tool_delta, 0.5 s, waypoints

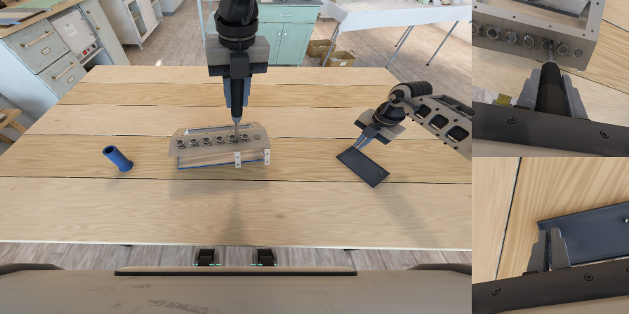R 449 451 370, 4 100 3, 53 0 -85, 5. L 2 234 327, 0 100 0, 99 0 13, 28. Base. Head 0 55. Camera 491, 0 82 57, 100 0 0

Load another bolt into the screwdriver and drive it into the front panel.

R495501506499511501502 L499500504500500500472 B500500500
